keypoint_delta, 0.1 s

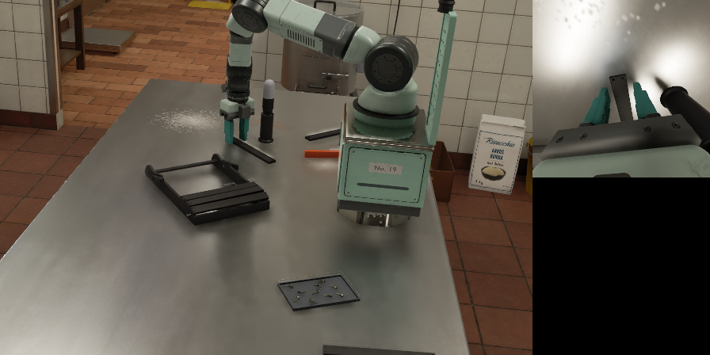R -41 858 2111, 0 100 0, 79 0 62, 42. Camera 874, 3 42 91, 100 -6 0

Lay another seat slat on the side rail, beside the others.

R499504500500500501500500501
